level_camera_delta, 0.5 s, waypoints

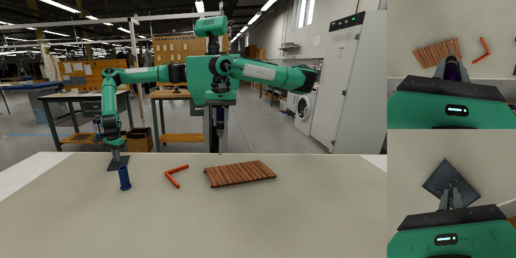R -435 478 911, -1 100 0, -90 0 43, 10. L 95 223 688, 0 100 0, -97 0 25, 29. Base. Camera 515, -1 33 94, 100 4 0

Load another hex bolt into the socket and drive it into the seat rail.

R500513500500499500500 L500499500500500500471 B500500500
